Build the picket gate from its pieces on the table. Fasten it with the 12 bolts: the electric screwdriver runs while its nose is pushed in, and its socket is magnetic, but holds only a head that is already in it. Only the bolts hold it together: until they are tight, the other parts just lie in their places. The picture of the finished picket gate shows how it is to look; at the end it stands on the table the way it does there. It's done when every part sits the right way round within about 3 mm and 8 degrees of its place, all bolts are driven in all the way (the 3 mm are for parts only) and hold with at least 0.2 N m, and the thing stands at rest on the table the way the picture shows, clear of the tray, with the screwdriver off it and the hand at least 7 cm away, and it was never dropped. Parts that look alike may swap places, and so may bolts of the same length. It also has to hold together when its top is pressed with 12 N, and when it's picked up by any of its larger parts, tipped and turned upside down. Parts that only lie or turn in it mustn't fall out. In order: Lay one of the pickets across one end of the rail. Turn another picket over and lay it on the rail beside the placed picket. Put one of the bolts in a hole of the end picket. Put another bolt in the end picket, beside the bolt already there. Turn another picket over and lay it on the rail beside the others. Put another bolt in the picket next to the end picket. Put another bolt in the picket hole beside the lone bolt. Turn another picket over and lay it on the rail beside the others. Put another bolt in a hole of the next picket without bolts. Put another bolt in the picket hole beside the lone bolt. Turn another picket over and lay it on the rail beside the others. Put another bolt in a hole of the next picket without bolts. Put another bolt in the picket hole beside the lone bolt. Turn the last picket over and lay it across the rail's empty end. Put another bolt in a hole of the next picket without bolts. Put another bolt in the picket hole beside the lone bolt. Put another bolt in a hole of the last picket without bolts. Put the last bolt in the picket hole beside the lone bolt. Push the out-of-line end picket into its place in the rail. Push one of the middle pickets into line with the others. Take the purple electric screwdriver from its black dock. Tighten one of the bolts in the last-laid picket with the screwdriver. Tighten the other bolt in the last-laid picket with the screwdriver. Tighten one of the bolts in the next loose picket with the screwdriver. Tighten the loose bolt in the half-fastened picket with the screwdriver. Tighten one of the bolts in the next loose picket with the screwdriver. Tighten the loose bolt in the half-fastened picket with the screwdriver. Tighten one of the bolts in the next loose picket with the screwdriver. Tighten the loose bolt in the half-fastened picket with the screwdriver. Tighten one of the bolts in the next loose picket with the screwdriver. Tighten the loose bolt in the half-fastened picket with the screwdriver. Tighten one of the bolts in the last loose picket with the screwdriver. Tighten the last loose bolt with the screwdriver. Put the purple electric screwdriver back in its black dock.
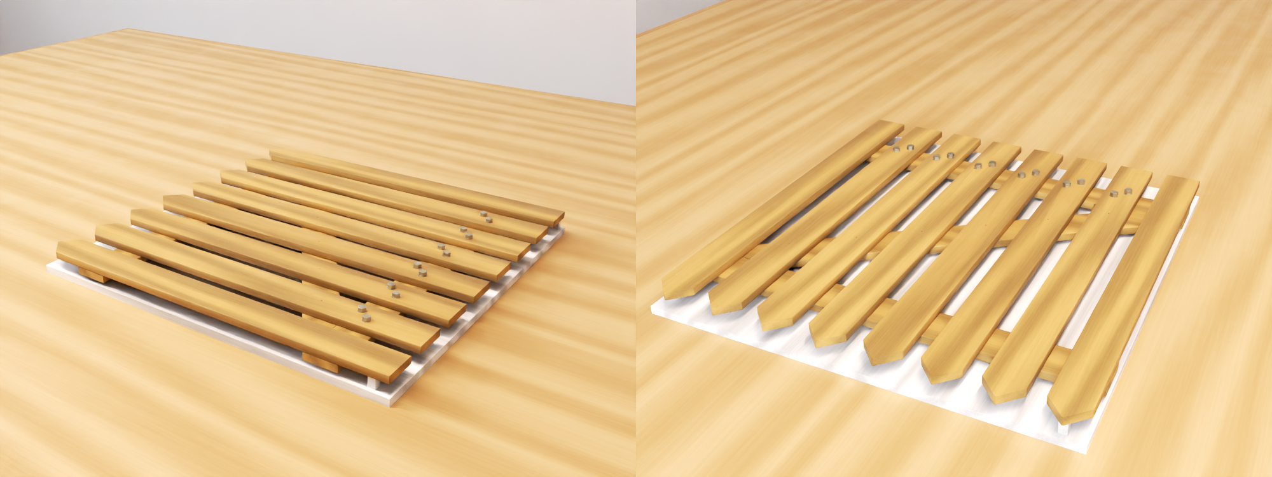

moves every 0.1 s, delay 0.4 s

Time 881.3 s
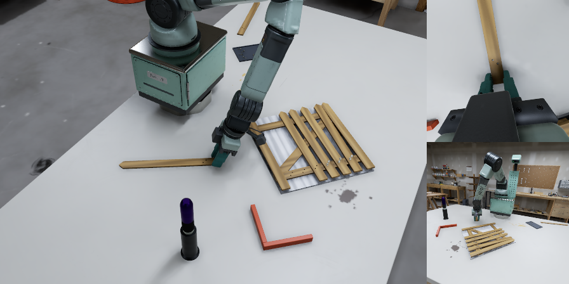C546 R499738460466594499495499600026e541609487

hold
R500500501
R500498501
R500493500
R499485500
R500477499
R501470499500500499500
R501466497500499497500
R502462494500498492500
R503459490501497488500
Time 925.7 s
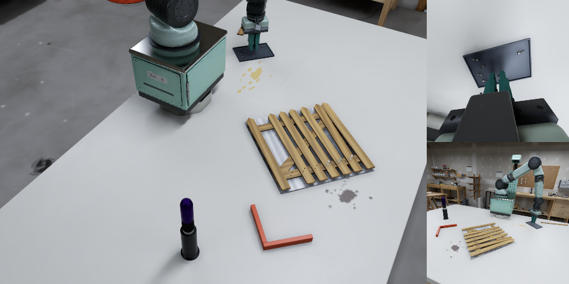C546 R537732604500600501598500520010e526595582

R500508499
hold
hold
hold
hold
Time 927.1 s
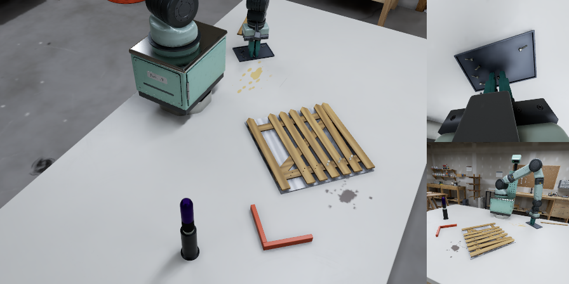C546 R538738601500600501599500516010e528600584

R500502500
R500502500500500500507
hold
hold
hold
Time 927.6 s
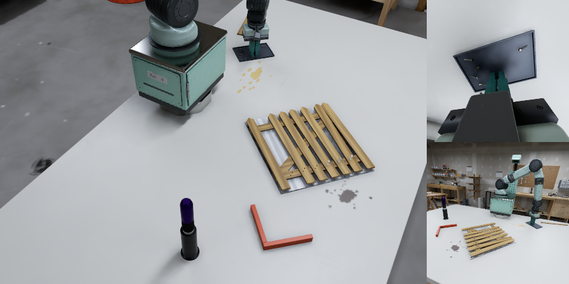C546 R538738601500600500599500516006e528600584

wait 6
R500500500
R500498500
R500494500
R500490499
R501487497500502500500
R504485493500506500500
R508485486500512500500
R512487479500517500500
R516488472500523500500
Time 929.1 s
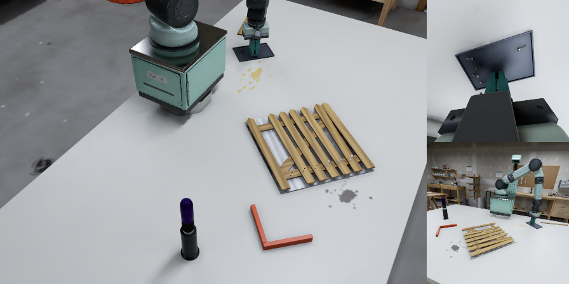C546 R538736601500600501599500516006e528598583

R518489468500527501500
R520490466500529501500
R521491465500530500500
R520493464500530500500
R520495464500530500500
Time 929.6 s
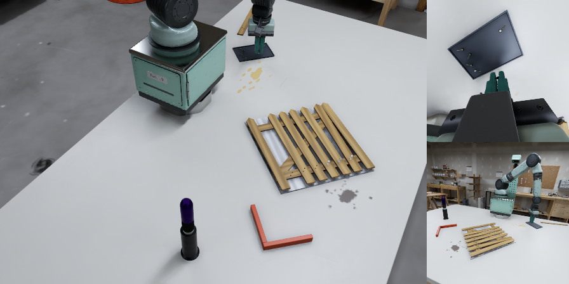C546 R543729592500600501600500491006e529592574

R520496464500530500500
R520497465500530500500
R520498465500530500500
R519500467500529500500
R520501465500530501500
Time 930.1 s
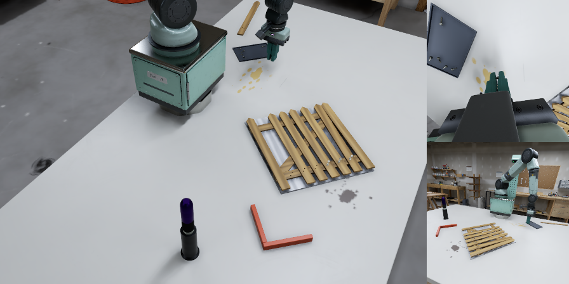C546 R555724572500600501577501436006e535588557

R520501465500530501500
R519500465500529500500
R519500465499529500500
R520500464499530500500
R520500465500530500500
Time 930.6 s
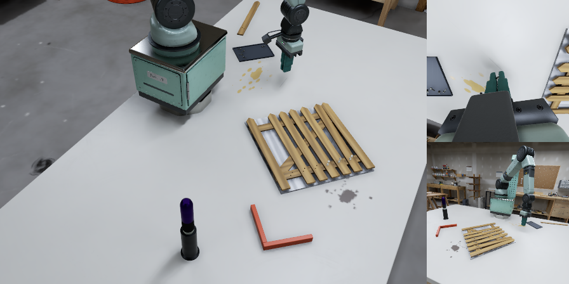C546 R564724556500600501537501407006e539588547

R520500465500530500500
R519500466500529500500
R519501465499530500500
R519503466499529500500
R519504466500529500500
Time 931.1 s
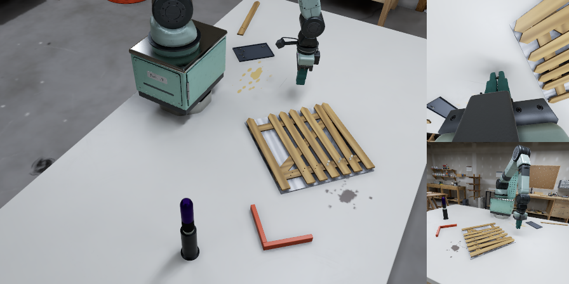C546 R575724537500600501483501401006e542590537

R519504466500529500500
R520503465500530500500
R519503466500529500500
R518504468499526500500
R516507473499522500500
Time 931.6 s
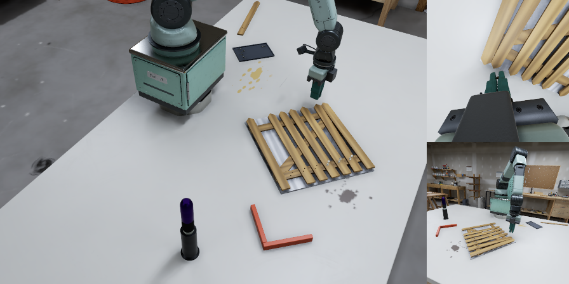C546 R586725517500600501430500428006e547597529

R511509481500516500500
R506510487500510500500
R503509493500505499500
R501507498
R501503500500500500500
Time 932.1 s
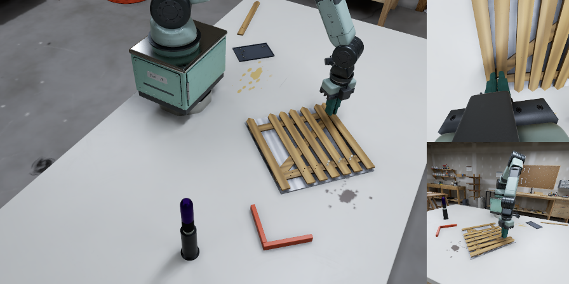C546 R595727502499600500406500465006e551604525

hold
hold
hold
hold
hold
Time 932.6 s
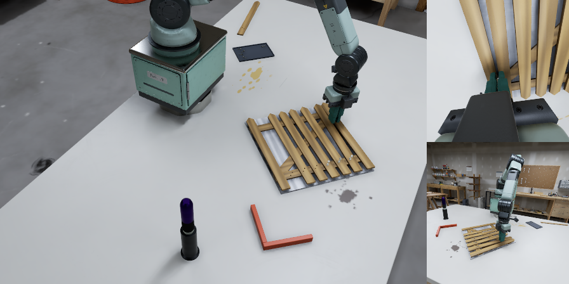C546 R596731498500600500403500474006e552609523

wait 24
R499500501
R499499501
R498497504500500501500
R494495507501500503500
R490495512502499504500
R487496517503499505500
R485498521504499506500
R485502520504499507500
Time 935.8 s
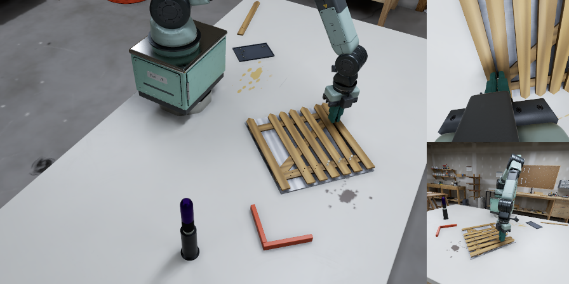C546 R596730499499600501403499474006e552608525

R486506517504498506500
R489508513503498505500
R492508508
R496507505501500502500
R498505502
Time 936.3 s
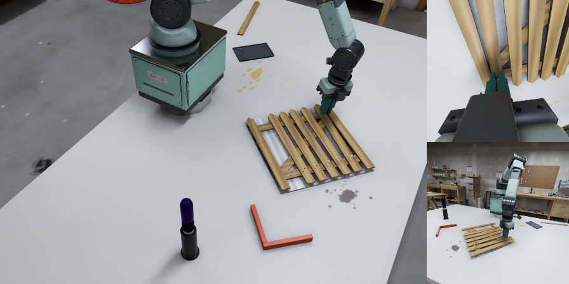C546 R589729507490599506404492472006e552606527

hold
R500501500
hold
hold
hold
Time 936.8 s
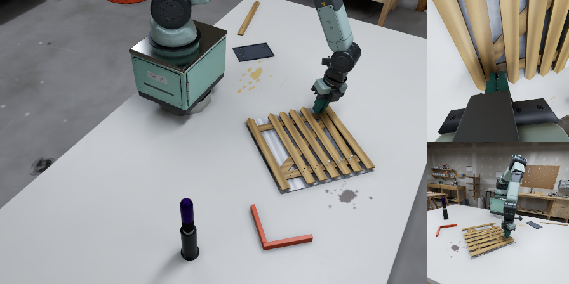C546 R586733512484598509405487470006e553609528

hold
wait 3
R500501500
hold
R500502500
hold
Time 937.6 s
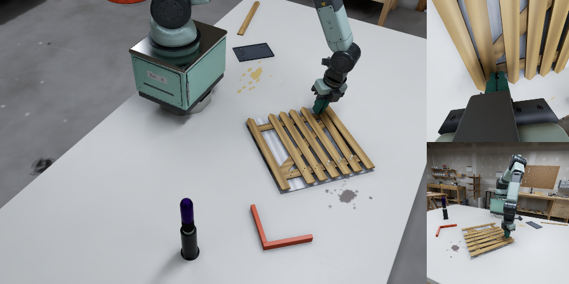C546 R586733512484598509405487470006e553609528

hold
R500501500
hold
hold
R500502500
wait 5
Re500500496
hold
hold
R501501501
R502501501
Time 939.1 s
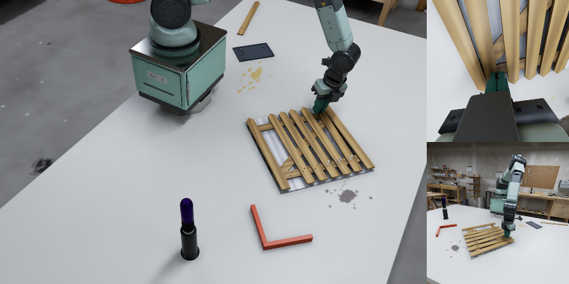C546 R586733512484598509405487470006e553609528

hold
hold
hold
hold
hold
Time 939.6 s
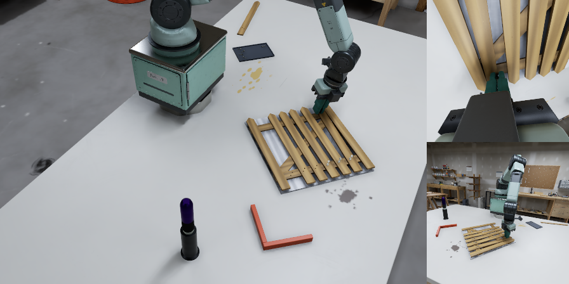C546 R586733512484598509405487470006e553609527

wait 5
R501501500
R501499499500500499500
R503497497
R505494493499501497500
R509491488498501496500
R514492482497501494500
R517495478496502493500
R516500478496502492500
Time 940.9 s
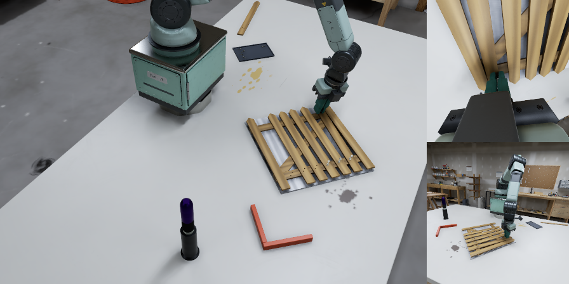C546 R587732510486599508405489471006e552608527

R513504481496501494500
R510505487497500496500
R507504493499500497500
hold
R501501499
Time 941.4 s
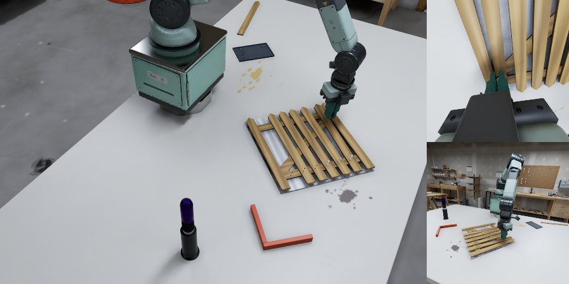C546 R595730500498600502404498474006e552608523

hold
hold
hold
hold
hold
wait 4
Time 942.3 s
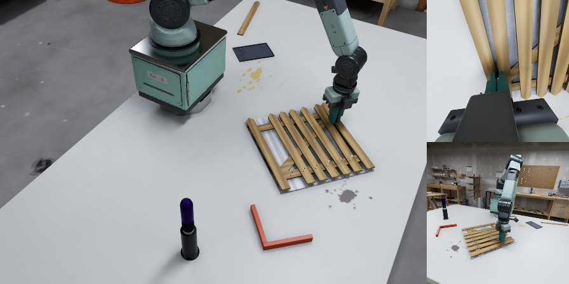C546 R596732498500600501403500474006e552609522

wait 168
R500499499
R500497498
R500496493500500501500
R499496487501500502500
R498497479502500504500
R498499473502499505500
R500500469503499505500
R501501466503499505500
R500503465503499505500
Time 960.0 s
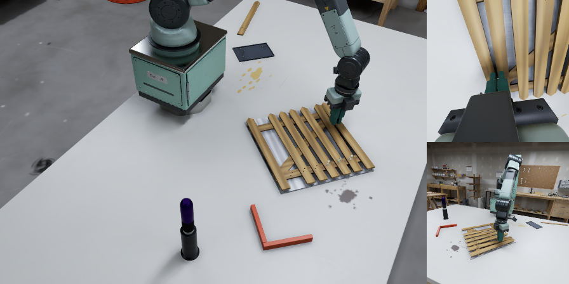C546 R596730494498600502403499474006e552609520

R500504467502499504500
R499505473502499504500
R499505480
R500505488501499502500
R501504494
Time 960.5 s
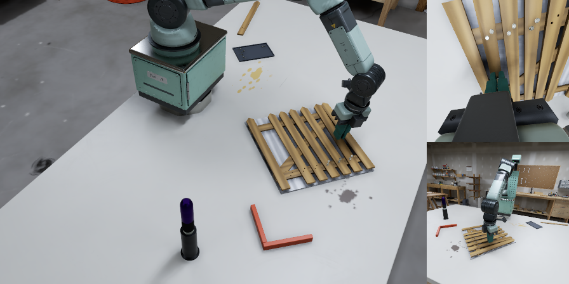C546 R596731476488599507405491472006e553619506

hold
hold
hold
hold
hold
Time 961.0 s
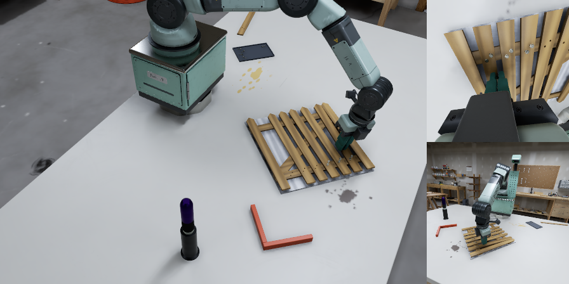C546 R596733469484598509405488470006e553624502

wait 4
R500501500
hold
R500502500
hold
R500502500
hold
hold
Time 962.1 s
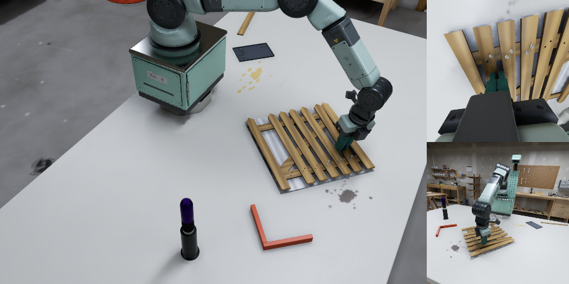C546 R596733470485598509405488470006e553625502

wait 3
Re499500496
hold
hold
R501502500
R502501501
hold
hold
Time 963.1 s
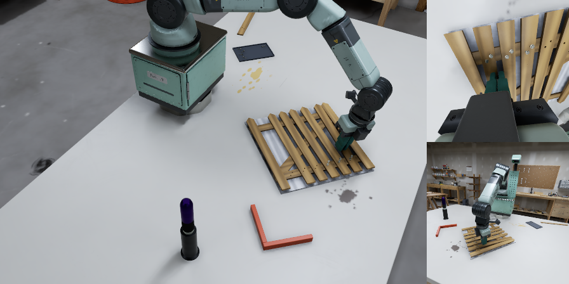C546 R596733470485598509405488470006e553624501

hold
R500501500
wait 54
R501501501
hold
hold
hold
hold
hold
hold
hold
hold
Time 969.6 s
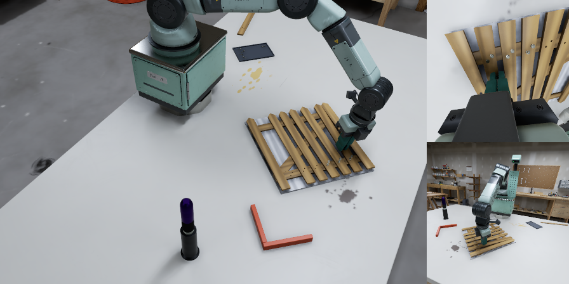C546 R596733470484598509405488470006e553625501

hold
Re498500495
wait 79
R502501501
hold
hold
hold
hold
hold
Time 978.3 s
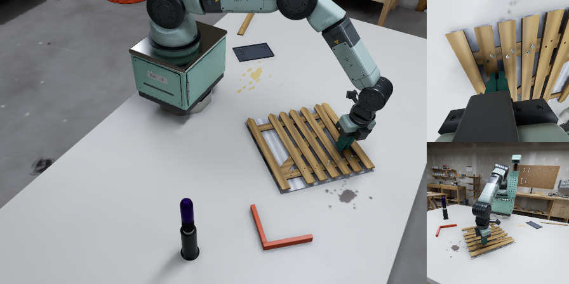C546 R597733470484598509405488470006e552625500

hold
hold
hold
hold
hold
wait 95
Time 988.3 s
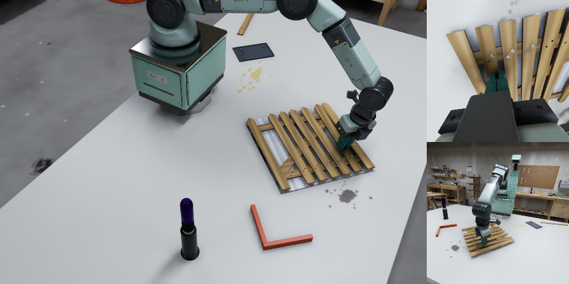C546 R597733470485598509405488470006e552625500

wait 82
R500500500
R500498500
R500495500
R501491500
R500488502
R500487505500501499500
R500487510499501498500
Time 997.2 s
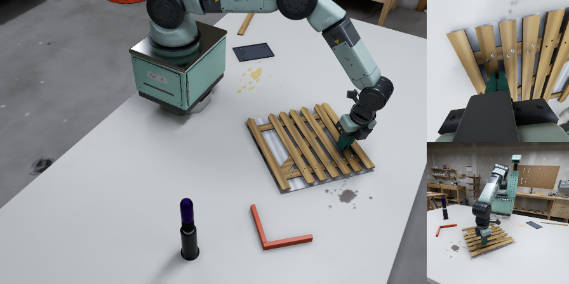C546 R597732470485598509405488470006e552624500

R500488516499501498500
R499492523498501497500
R499494530498501496500
R499497534497501495500
R499500535497501495500
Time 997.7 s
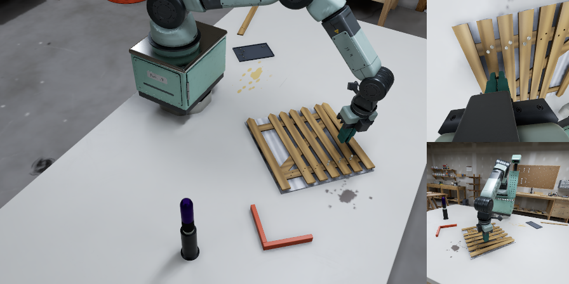C546 R597726473487599508405490471006e551618502

R499504534497501495500
R500508529498501495500
R500511524498501496500
R500512516
R500512509499500499500
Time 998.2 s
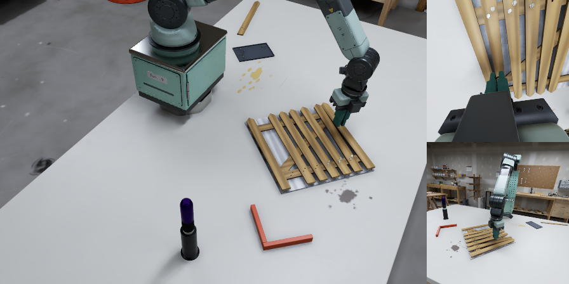C546 R596725489495600504404496473006e550607512

R500509504
R500505500
hold
hold
hold
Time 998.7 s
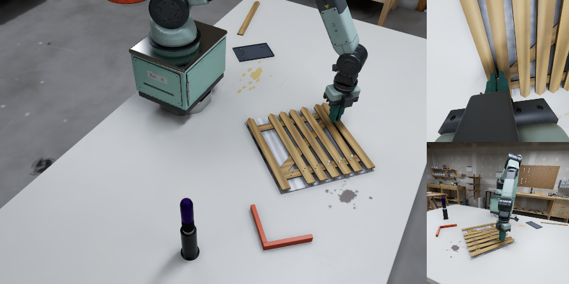C546 R596731498500600501403500474006e551607520

R500500500
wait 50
R500499501
R499498502501500500500
R495496506501500502500
R492495509502499503500
R489495514503499505500
R486496518503499506500
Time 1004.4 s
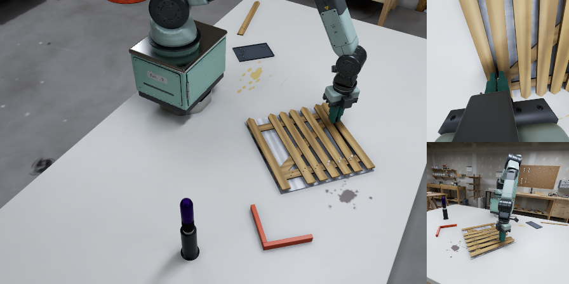C546 R596731499500600501403500474006e551607519

R485500520503498506500
R485505519504498506500
R487508515503499506500
R491508511502499504500
R495507507502500502500
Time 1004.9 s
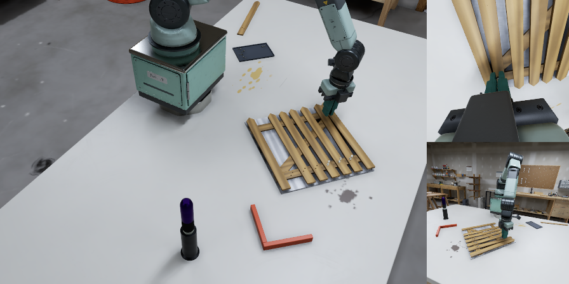C546 R590729506492599506404494472006e551605522

R498506504501500501500
hold
R500501500
hold
hold
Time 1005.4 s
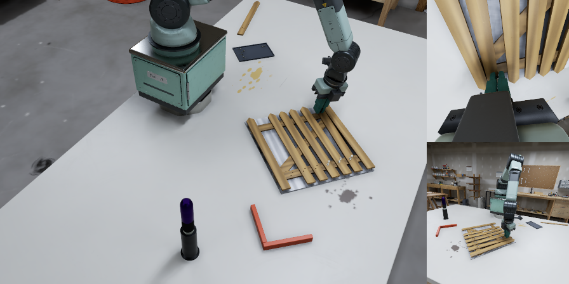C546 R586733512485598510405489471006e552608523

hold
hold
hold
hold
hold
R500501500
hold
R500502500
hold
hold
R500501500
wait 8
R501501500
hold
hold
hold
hold
hold
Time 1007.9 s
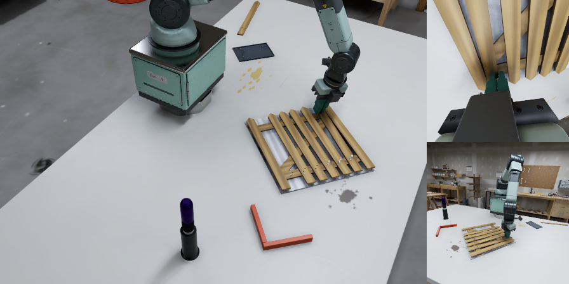C546 R586733512485598509405488471006e552608523

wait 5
R501501500
R501500500
R502498499
R505494495499500498500
R508491489498501497500
R512492484497502495500
R516495480496502493500
R517498479496501493500
R515502481496501494500
R511504485497501495500
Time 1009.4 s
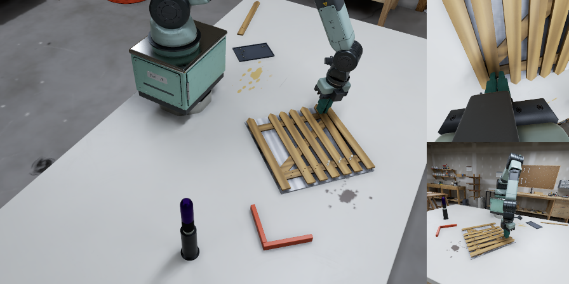C546 R590730508489599507404492472006e551606522

R507505491498501497500
R504503495
hold
hold
hold
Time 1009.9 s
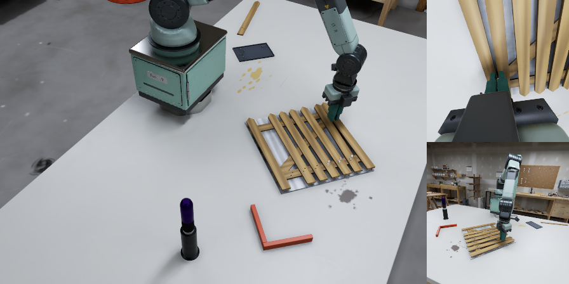C546 R596731499499600502403499474006e551607520

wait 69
R500501500
R500503500
R499505500500499500500
R499506500
R500505500500499500500
R500503500
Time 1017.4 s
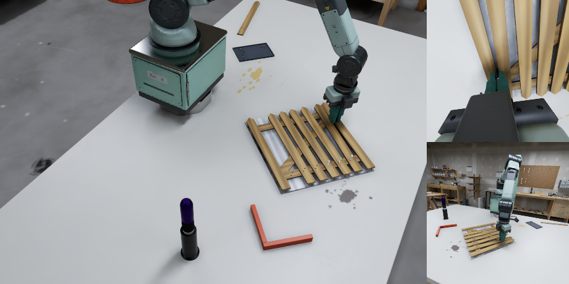C546 R597732499499600501403500474006e552609519

hold
hold
hold
hold
hold
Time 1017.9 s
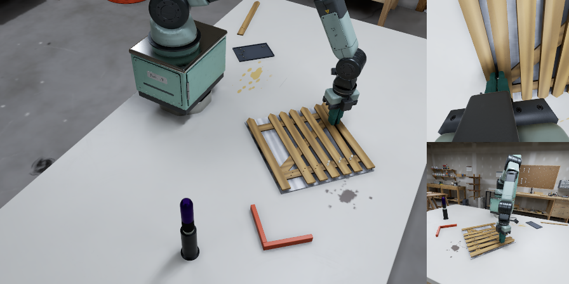C546 R596734499499600501404500473006e552610519

hold
hold
hold
R500499499
hold
R500499499
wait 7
R500500500500500500514
R500500500500500500507
hold
hold
hold
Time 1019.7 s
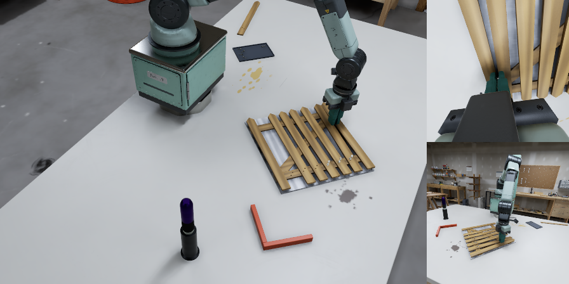C546 R596733498499600501404500473006e552610519

hold
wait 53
R501500498
R501501497
R501501496
R501500497
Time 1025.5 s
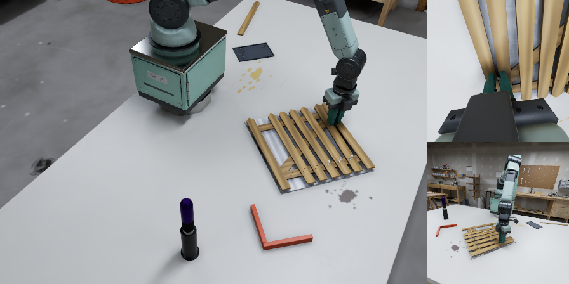C546 R596733498499600501404500473013e552610519

R500500498
R500500499
hold
hold
hold
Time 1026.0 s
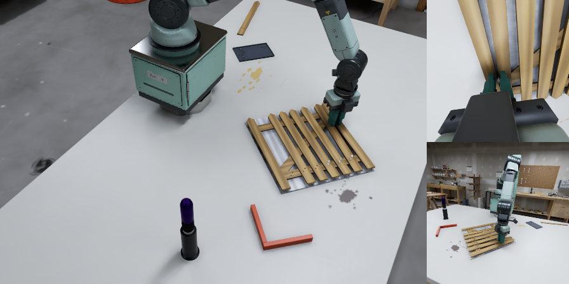C546 R597734497499600501404500473013e552610518

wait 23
R500500500500500499497
R500500500500500499496
R500500500500500500500
R500500500500500500497
hold
hold
hold
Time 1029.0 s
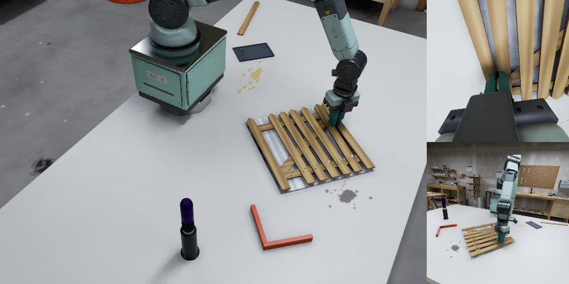C546 R597734497500600501404500473009e552610518

hold
R500500500500500500508
hold
hold
hold
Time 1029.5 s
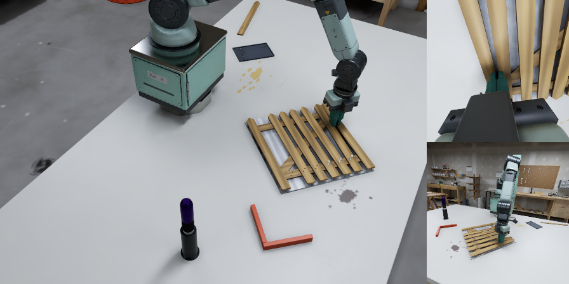C546 R597734497500600501404500473005e552610518

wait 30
R500500500500500500506
R500499500
R500497500
R500493500
R500491500
R500489500
R499487499
R498487496
R496489491
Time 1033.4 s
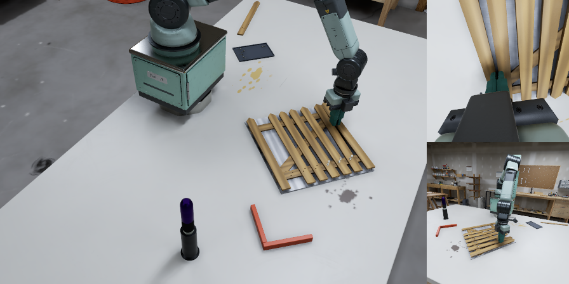C546 R597732497500600501404501473005e552609518

R492491482
R487493473500500501500
R484496465
R483497460
R481499458500499500500
